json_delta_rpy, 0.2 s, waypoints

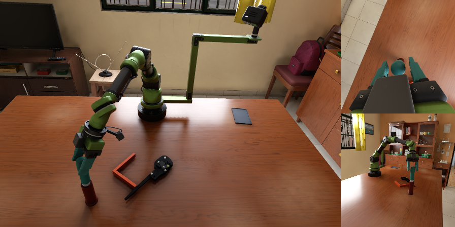R 562 -221 217, 26 -41 -87, -85 -53 0, 58. Camera 1037 26 797, -79 7 -61, 4 100 5

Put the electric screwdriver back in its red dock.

{"arm": {"position": {"x": -3.5, "y": 6.2, "z": 2.0}, "grip": 0.66}}
